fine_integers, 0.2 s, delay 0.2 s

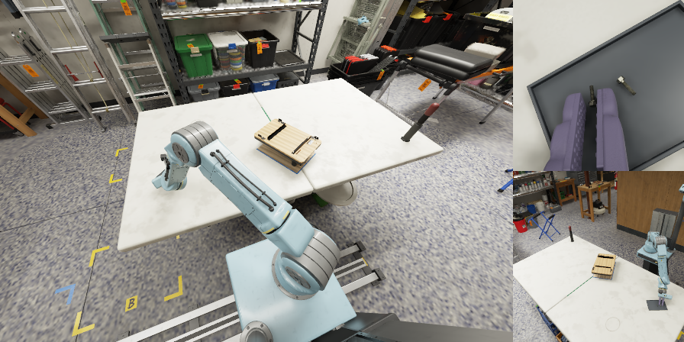R 653 397 17, 76 30 -57, 37 -93 0, 11. Base. Camera 11 159 697, 59 -21 -78, -34 -94 0
65320,39673,1666,-25956,-4924,-13525,1066,0,0,0

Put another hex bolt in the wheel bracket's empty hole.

65278,39850,1566,-25956,-4923,-13524,766,0,1,0
